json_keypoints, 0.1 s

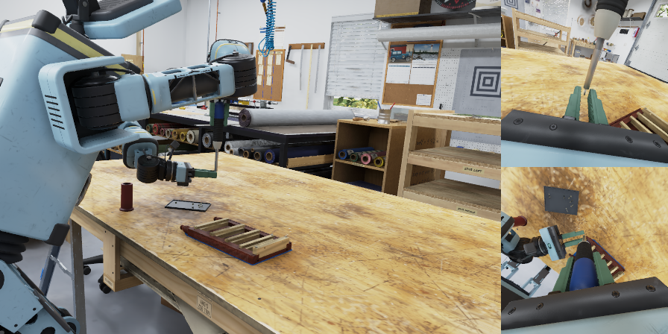R 534 -49 324, -1 0 -100, 87 -49 -1, 32. L 526 -42 152, 87 -49 -7, -49 -87 2, 14. Base. Camera -310 -1119 447, 67 72 -19, 74 -67 6
{"right": {"points": [535.2, -48.8, 443.9, 511.8, -36.3, 324.0, 556.9, -61.8, 323.8]}, "left": {"points": [421.9, 16.5, 160.1, 517.9, -57.0, 152.5, 534.4, -27.6, 151.8]}, "base": [0.0, 0.0, 0.000]}

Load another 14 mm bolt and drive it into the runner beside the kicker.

{"right": {"points": [534.5, -48.8, 448.5, 525.0, -44.1, 328.5, 542.4, -54.0, 328.5]}, "left": {"points": [421.7, 16.6, 160.0, 517.7, -56.9, 152.5, 534.2, -27.6, 151.9]}, "base": [0.0, 0.1, 0.000]}
